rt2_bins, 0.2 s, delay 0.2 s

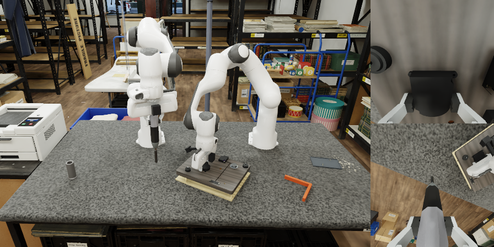R 579 -250 399, 3 2 -100, -42 91 0, 32. L 414 -31 73, 0 -1 -100, -87 50 0, 49. Camera 1585 -92 879, -90 -3 -44, -3 100 0

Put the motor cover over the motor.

0 128 128 128 128 128 128 184 126 140 149 128 128 128 132
